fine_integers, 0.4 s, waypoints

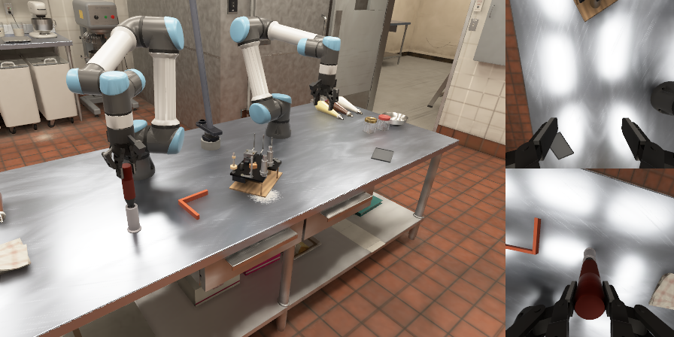R 447 -592 237, -2 0 -100, 26 -97 -1, 37. L 416 352 281, 0 0 -100, -100 1 0, 85. Camera 1461 -911 775, -68 56 -46, 62 79 4
44741,-59155,23734,-31085,-4120,269,3684,41608,35183,28084,22133,-22245,5,8540

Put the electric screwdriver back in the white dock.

44630,-59046,22759,-31135,-4126,295,41,41607,35182,28090,22135,-22243,9,8540
